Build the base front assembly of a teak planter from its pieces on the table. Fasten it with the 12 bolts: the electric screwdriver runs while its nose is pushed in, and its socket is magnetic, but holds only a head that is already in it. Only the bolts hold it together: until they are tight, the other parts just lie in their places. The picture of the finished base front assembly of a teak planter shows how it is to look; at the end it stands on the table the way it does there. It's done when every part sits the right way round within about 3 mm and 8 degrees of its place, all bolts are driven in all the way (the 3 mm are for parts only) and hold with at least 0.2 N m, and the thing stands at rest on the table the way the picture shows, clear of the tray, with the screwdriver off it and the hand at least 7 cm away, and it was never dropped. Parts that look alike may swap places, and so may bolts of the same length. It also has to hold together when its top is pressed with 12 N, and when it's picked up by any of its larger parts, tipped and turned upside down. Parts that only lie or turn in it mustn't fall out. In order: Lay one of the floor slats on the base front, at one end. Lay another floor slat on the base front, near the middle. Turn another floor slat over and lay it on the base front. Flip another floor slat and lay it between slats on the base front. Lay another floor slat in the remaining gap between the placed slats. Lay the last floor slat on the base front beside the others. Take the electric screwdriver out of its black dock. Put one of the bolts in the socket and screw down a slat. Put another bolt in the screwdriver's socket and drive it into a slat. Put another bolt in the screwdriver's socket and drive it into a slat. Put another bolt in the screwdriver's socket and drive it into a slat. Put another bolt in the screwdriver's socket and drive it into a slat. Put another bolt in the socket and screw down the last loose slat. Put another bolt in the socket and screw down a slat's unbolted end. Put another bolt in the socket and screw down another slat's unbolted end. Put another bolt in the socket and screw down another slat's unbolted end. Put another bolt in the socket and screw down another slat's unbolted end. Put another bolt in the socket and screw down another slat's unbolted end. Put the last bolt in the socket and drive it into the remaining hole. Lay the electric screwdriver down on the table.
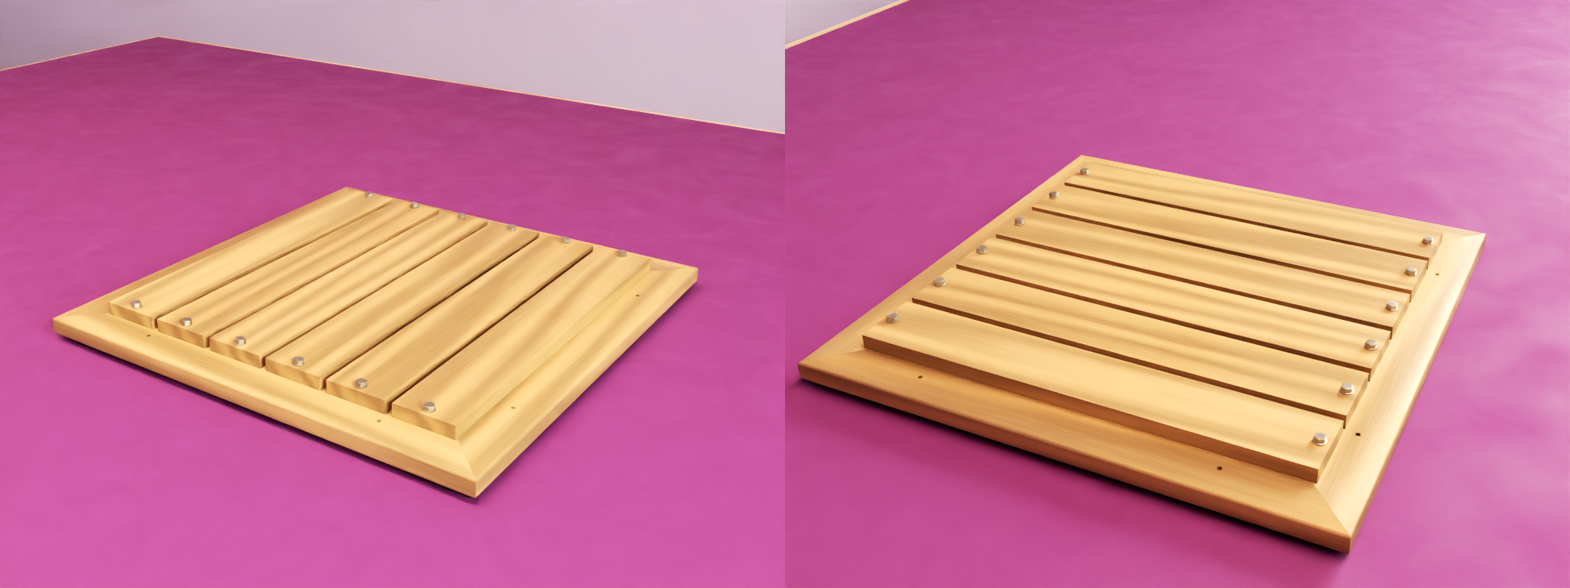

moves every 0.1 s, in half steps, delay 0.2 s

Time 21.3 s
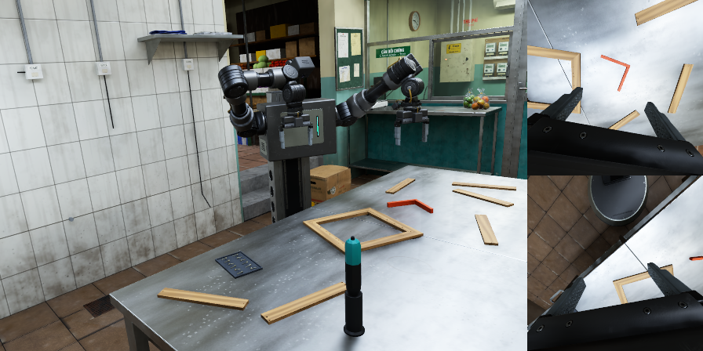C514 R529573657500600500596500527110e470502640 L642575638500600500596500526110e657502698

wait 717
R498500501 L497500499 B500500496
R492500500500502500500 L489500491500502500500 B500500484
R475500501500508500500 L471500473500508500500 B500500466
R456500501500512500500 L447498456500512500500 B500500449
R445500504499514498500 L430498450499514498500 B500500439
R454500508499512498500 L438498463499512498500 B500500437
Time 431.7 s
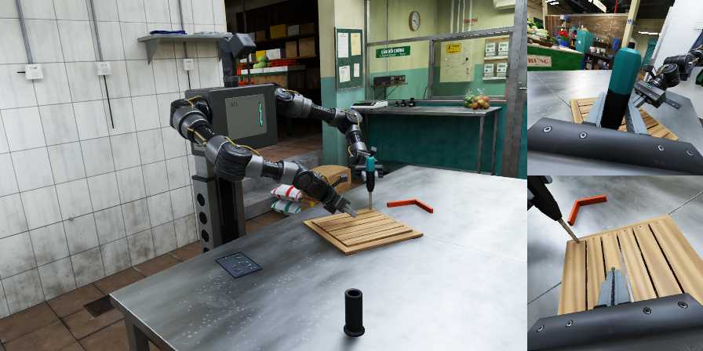C514 R576629593571565526534500406002e472562552 L597603620481500402402500519032e602562738

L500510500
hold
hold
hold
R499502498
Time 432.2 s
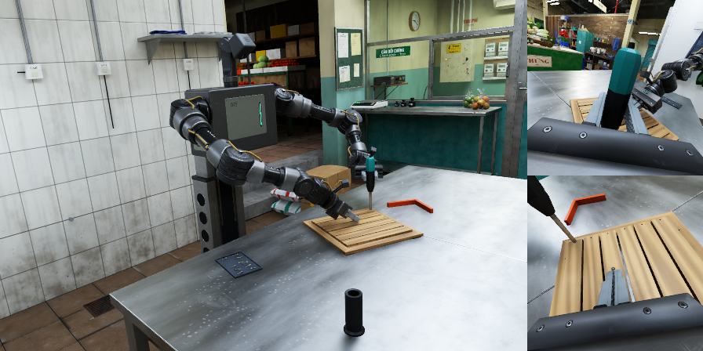C514 R578633593573564526533500406002e472566554 L597603620481500402402500519032e602563738

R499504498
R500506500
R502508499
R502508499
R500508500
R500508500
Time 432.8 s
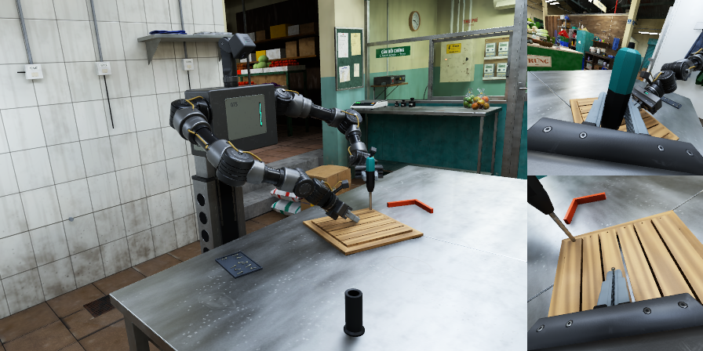C514 R578635593572564526533500406002e472567554 L597603620481500402402500519032e602563738

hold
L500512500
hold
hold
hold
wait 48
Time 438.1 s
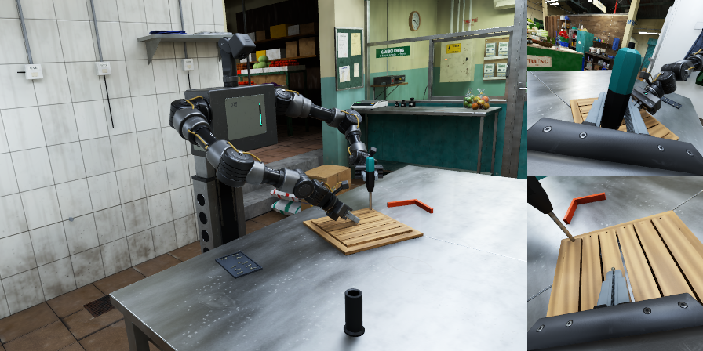C514 R578635593573563526533500406002e472567554 L597603620481499402402500519032e602563738

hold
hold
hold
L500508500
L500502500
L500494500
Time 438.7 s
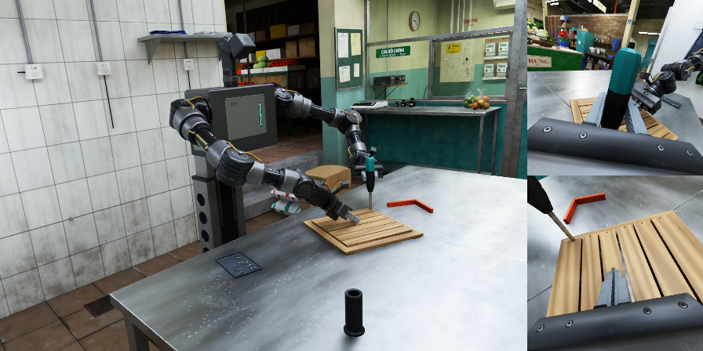C514 R578635593573563526533500406002e472567554 L597603620481499402402501519032e602563738

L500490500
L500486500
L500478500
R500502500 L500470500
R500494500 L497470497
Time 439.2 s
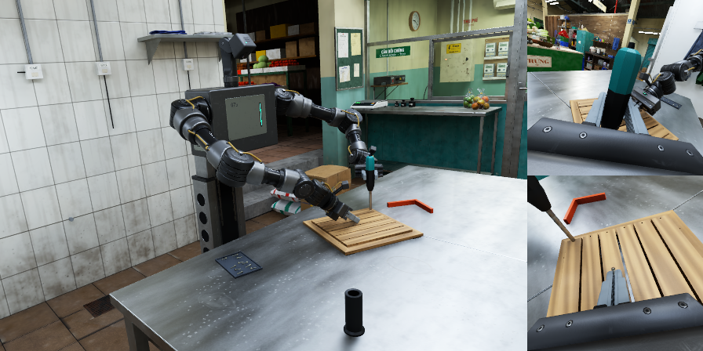C514 R578635593573563526533500406002e472567554 L597600620481500402402500519032e602561739

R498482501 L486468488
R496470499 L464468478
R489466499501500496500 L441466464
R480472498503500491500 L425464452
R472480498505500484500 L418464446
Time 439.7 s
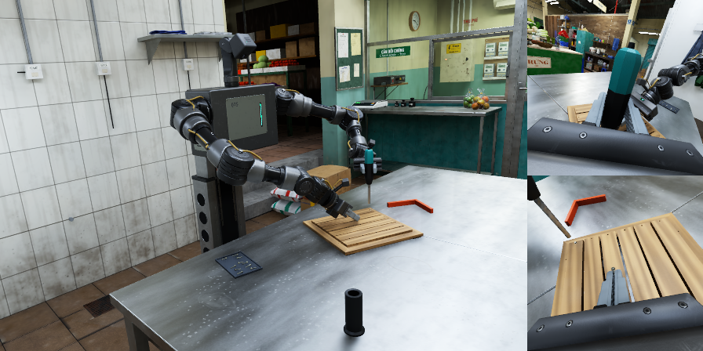C514 R577631593573564526533500406002e471564552 L592593616482500402402500518032e603558738

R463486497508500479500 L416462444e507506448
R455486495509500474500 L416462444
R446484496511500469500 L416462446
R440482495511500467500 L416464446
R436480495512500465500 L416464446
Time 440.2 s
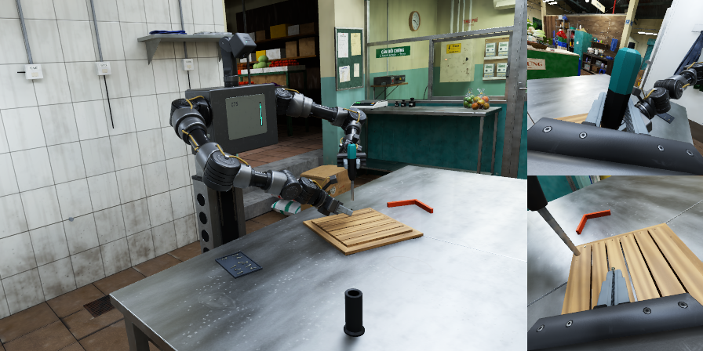C514 R569626592582549529533500406002e455571547 L572584602482500402402500518032e604561724

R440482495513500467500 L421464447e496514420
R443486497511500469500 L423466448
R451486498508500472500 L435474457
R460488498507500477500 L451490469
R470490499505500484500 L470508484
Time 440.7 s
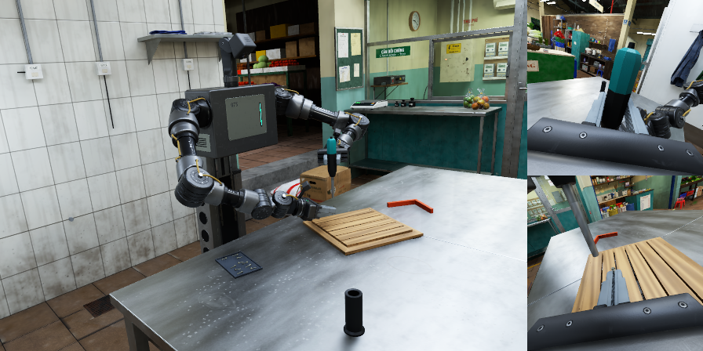C514 R554621591592522532533500405002e435581547 L551575589481500402402500519032e602566705

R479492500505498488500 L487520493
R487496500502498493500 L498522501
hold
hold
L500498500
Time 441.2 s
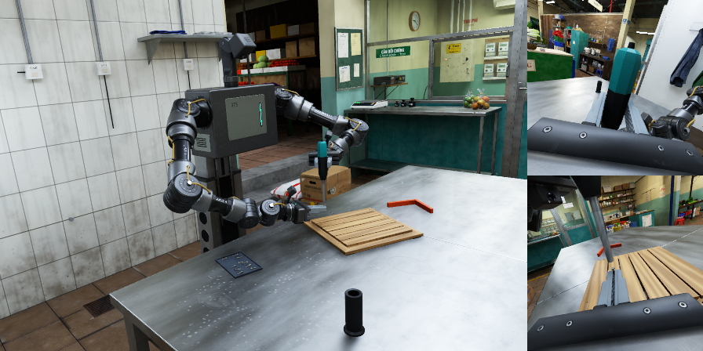C514 R547619590594510533533500406002e429583548 L546578585481500402402500519032e600570702

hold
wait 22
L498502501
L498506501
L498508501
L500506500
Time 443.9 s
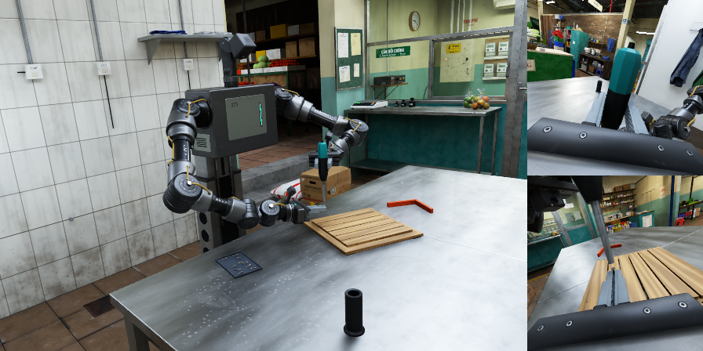C514 R547619590594511533533500406002e429583548 L546579585481500402402500519032e600571702

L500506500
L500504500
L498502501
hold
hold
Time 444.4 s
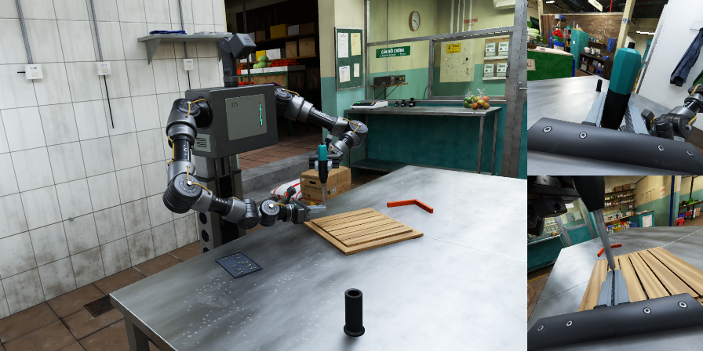C514 R547619590594511533533500406002e429583548 L546581585481500402402500519032e599572702

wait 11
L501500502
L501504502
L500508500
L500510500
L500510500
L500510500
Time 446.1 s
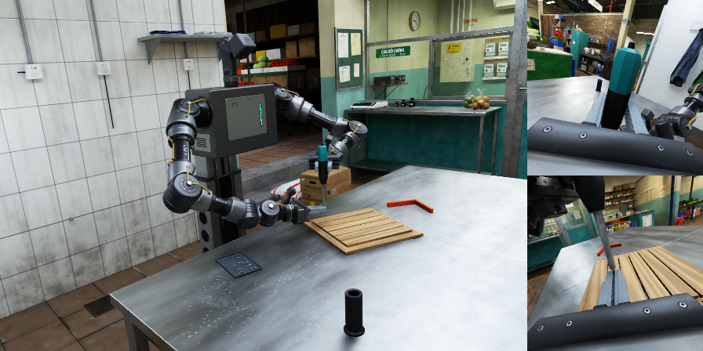C514 R547620590594511533533500406002e429583548 L546582585481500402402500519032e599572702

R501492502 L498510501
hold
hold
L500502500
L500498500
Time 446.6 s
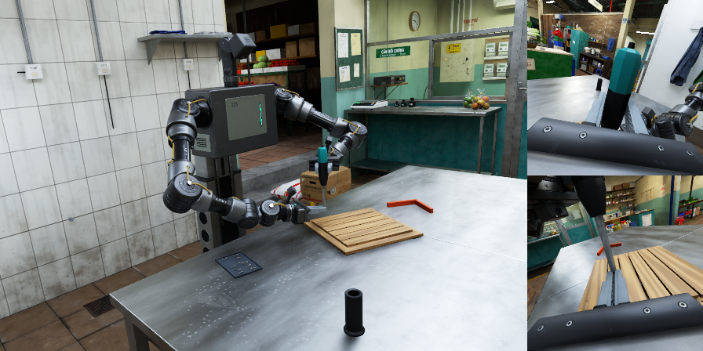C514 R547620590594511533533500406002e429583547 L546583585481500402402500519032e599573702

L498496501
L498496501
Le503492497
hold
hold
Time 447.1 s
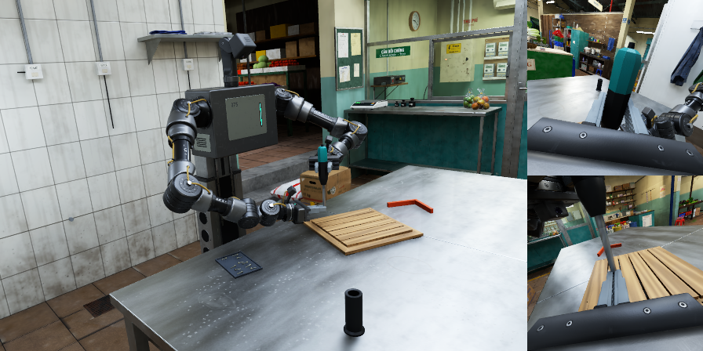C514 R548619590594511533533500406002e429583548 L546582585481500402402500519032e599572702

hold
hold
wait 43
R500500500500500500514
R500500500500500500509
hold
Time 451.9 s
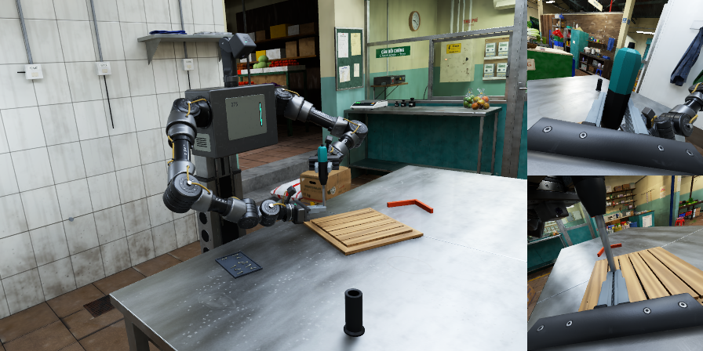C514 R547619590594511533533500406002e429583548 L546582585481500402402500519032e599571701

hold
R498500501 L501496502
R486498496 L501490502
R470498490 L501482502
R452496481499500503500 L506480505500500500500
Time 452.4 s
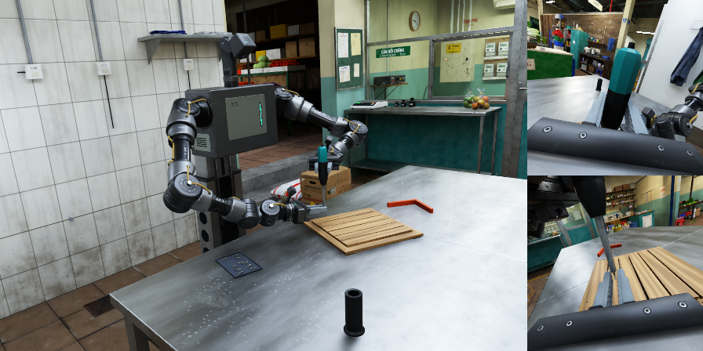C514 R547619590594511533533500406011e428583547 L546582585481500402402500519032e599571702

R438498469495498510500 L515486508
R432502456488496523500 L531498513
R430510442481492535500 L548506519
R427514434476490543500 L560510525
R423514427473490548500 L570514531
